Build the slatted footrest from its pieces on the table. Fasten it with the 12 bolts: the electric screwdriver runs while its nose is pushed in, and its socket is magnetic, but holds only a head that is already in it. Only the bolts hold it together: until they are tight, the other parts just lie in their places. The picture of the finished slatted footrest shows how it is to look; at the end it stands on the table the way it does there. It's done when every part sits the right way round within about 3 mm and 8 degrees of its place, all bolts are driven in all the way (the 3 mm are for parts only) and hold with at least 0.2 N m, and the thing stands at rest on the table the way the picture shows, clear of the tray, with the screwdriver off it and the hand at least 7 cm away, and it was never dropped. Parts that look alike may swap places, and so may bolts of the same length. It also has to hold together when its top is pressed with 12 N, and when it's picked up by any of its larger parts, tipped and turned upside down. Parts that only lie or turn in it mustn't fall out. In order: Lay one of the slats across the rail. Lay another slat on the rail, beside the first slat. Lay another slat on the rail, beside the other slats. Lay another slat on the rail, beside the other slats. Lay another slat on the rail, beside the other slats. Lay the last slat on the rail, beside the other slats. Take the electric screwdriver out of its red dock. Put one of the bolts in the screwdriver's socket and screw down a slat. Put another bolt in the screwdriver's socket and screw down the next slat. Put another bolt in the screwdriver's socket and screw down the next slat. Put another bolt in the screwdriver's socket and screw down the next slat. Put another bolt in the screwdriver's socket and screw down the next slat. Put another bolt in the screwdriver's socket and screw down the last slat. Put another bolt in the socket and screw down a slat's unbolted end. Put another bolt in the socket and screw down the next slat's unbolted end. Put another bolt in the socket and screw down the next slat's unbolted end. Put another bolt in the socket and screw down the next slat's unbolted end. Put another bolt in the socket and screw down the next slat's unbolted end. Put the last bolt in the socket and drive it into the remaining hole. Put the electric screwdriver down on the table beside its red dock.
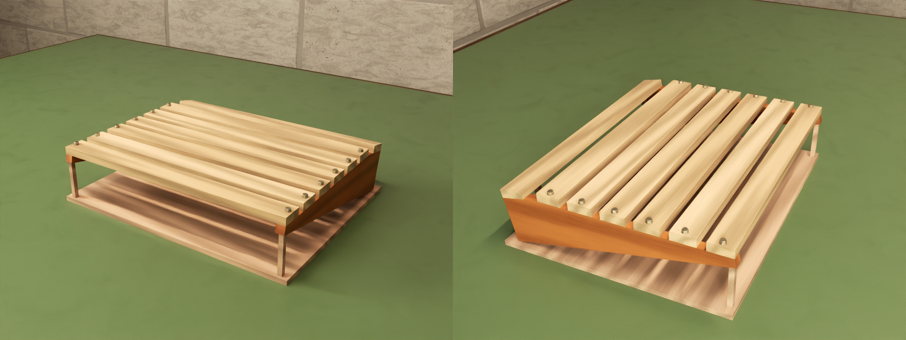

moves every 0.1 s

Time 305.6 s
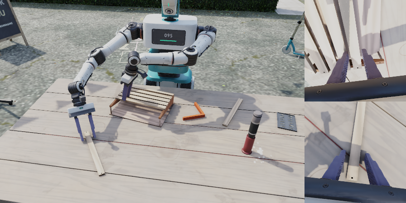C534 R423718481526582449410500456050e419655591 L464700551475596509465500406036e552638558

R501504500
R500506500500500500500
R500508500
R500501500
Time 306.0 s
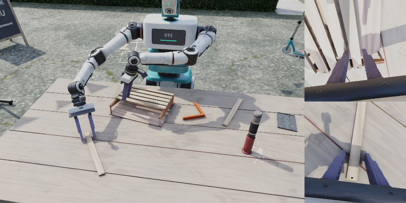C534 R423718481526581448410501456050e419656591 L464700551475596509465499406036e552638558

hold
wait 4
R501501500500500500465
hold
hold
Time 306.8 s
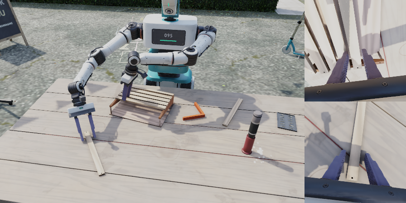C534 R423718482526582448410501456050e419656591 L464700551475596509465500406036e552638558

hold
hold
hold
hold
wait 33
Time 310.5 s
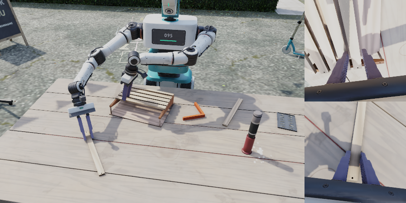C534 R423718482526582448410501456025e419656591 L464700551475596509465500406036e552638558

R500498499 L500497500500500500509
R500492499 L500492500
R501481500499499500500 L504485499502499501513
R502469501497498501500 L510477499504499502500
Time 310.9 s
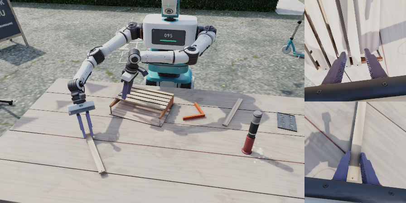C534 R423713482526581448411500455025e418654591 L465696551474596510466501406049e553637557

R509462503493493503500 L521476497509497504500
R519461505487487505500 L533481494515495506500
R527465508482482506500 L542487491519494508500
R531470509480479507500 L543488491521494509500
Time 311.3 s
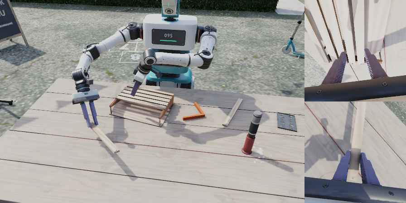C534 R432697485531572438423481440025e409652601 L480688548463588529472519406049e570640551

R532473509479477508500 L543488492521494508500
R533473510479477508500 L543488491521494508500
R533472510478478508500 L543488490521494508500
R534472511478478508500 L544488490521494508500
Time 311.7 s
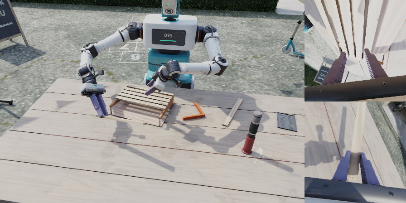C534 R447685490546555430450451429025e404655611 L499682544449570549477544413049e591648550

R534473512479478508500 L544487490520493509500
R533474512479478508500 L543486490520493509500
R533474512478478508500 L544486490521494508500
R534474513478477508500 L544486489521495508500
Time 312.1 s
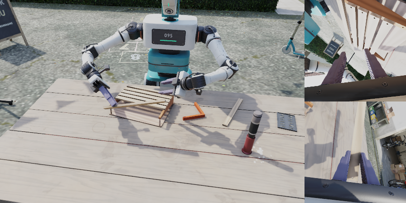C534 R461674496563540433481425437025e404658615 L518676540435545561478565428049e607655554

R534474514479478509500 L544486488520494508500
R534475514479478509500 L543486487520494509500
R534475515478478508500 L542486488520494509500
R533476515478477508500 L541486489520494508500
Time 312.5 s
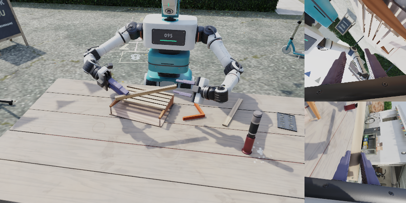C534 R475664503579529446509407463025e407663612 L537670534425517563474581447049e616660558

R532475516479478508500 L529488497518495507500
R532475516479478508500 L507491510514496506500
R532476516479478509500 L493493515509498504500
R531477516479478508500 Le503509506
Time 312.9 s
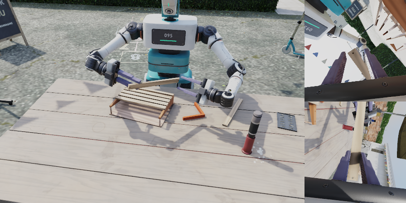C534 R489654510590526466528404501025e413663603 L540667538421500561470587461049e622665564

R530478516479479508500 L493499506
R529478515480480508500 L483500513
R525481513483483506500 L480500517500500500500
R517488509489488504500 L485501513
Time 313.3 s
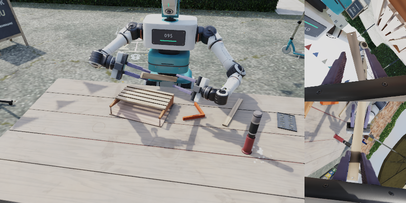C534 R500645516595528484532412535025e419659592 L534666543421500561470587461049e623668565

R509494505494493502500 L491501507
R503497502
hold
hold
R500500500500500500500
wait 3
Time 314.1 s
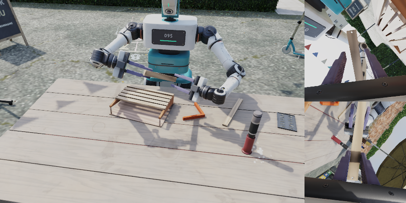C534 R501644517595529487532414540025e421658590 L533667544421500561470587461049e623668566

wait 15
L500500501
L498500503
L495500505500499499500
L493500507
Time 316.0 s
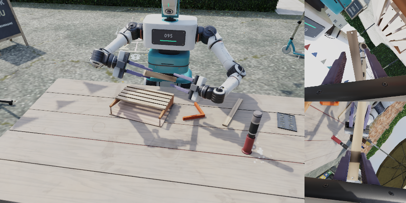C534 R501644517595529487532414540025e421658590 L531666545420500560471587461049e623668566

L491500508501500499500
L491500508
L493500507
hold
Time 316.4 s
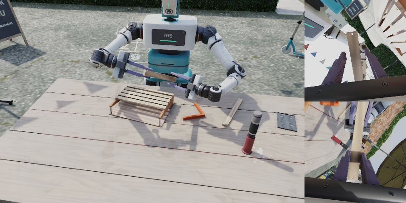C534 R501644517595529487532414540025e421658590 L528667548420500560471588462049e624669567

L499500501
L499500500500500500467
hold
hold
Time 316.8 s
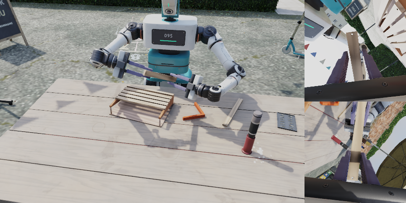C534 R501644517595529487532414540025e421658590 L528667548420500560471588462036e624669567

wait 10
R500500500500500500518
hold
hold
hold
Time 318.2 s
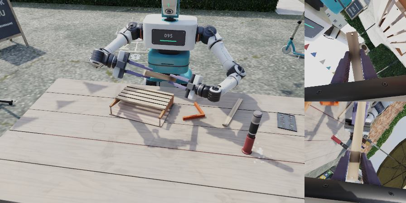C534 R501644517595529487532414540040e421658590 L528667548420500560471588462026e624669567

hold
hold
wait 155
R498500500
R494498501
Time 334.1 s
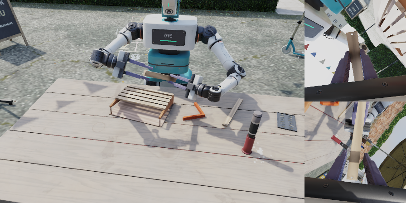C534 R501644517595529487532414540043e421658590 L528667548420500560471588462026e624669567

R487496502
R476492503
R466490505 L501500500
R459487507 L506502499
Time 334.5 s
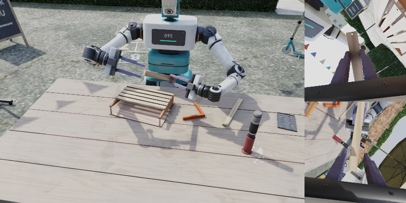C534 R491642519595529487532414540043e418656592 L528667548420500560471588462026e624669567

R455485507 L510504498498501500500
R453484507 L508508496493503497500
R452484507 L502512493487505493500
R456485506 L491516492480508489500
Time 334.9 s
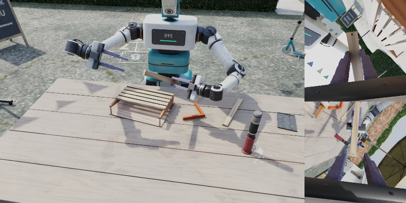C534 R471635522595529487532414540043e413650596 L531670546423510563474585454026e623667565

R463487505 L483517490476510486500
R474491504 L481517489474510485500
R485495503 L481517488473510486500
R494498502 L481517488473511486500
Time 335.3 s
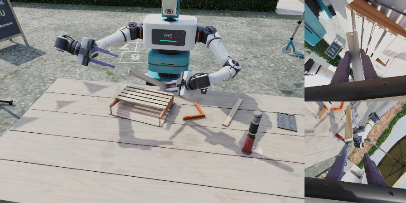C534 R458630523595529487532414540043e411645596 L522678541442554562481564426026e610655554

L481516486474510486500
L482515485474510486500
L482514485474510486500
L482514484473510486500
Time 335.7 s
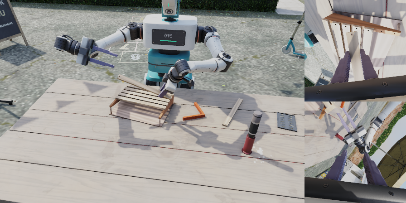C534 R458630523595529487532414540043e411645596 L514685535467585542479536409026e596643549

L482513484473510487500
L483512483474511487500
L483513484476510487500
L486518487480508489500
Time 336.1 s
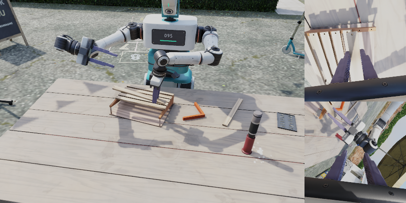C534 R458630523595529487532414540043e411645596 L506690528490599510469507405026e581634549

L490522491486505493500
L495520496493503497500
L499514499
L500507500
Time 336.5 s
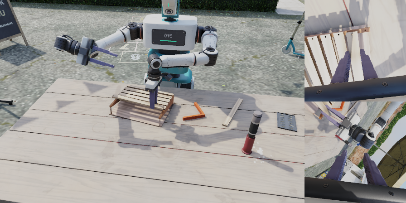C534 R458630523595529487532414540043e411645596 L505698526495600501465499406026e576635549

hold
hold
hold
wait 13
L501502499499500499500
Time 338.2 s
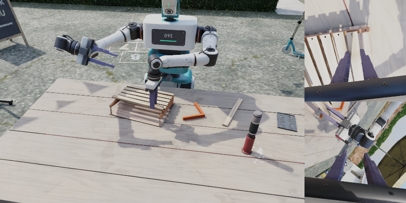C534 R458630523595529487532414540043e411645596 L504698526495600501465499406026e576635549

L503504498499499499500
L503505498499499499500
L502506499
L501505500500500499500
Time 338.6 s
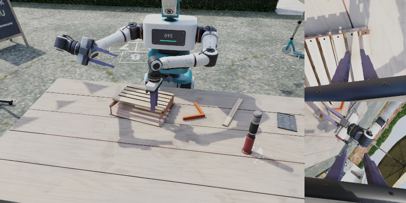C534 R458630523595529487532414540043e411645596 L505700526497600500466499406026e577636549

L501504499
hold
L500501500
hold
hold
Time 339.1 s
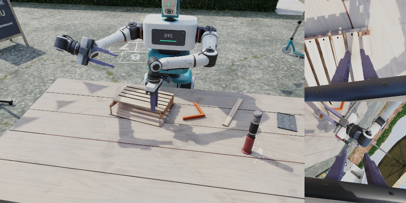C534 R458630523595529487532414540043e411645596 L506701525498600500466499406026e576636549

hold
hold
L500500500500500500515
L500500500500500500511
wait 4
L500499500500500500506
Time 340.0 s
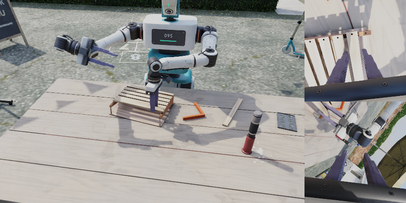C534 R458630523595529487532414540043e411645596 L506701525497600500466499406037e576636549

L503496499
L507493497
L518495493
L527498489
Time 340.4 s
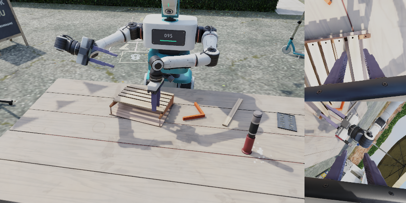C534 R458630523595529487532414540043e411645596 L509699524498600500466499406043e580635549

L532499488
L531500489
L524500492
L515501495501500500500
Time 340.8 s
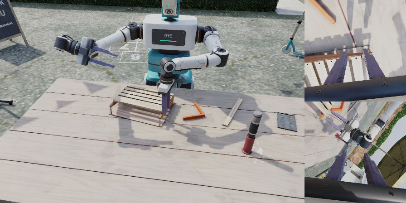C534 R458630523595529487532414540043e411645596 L522699519497600500466499406043e591636548

L506505497
L502510499500500500465
L500513500
L499513500
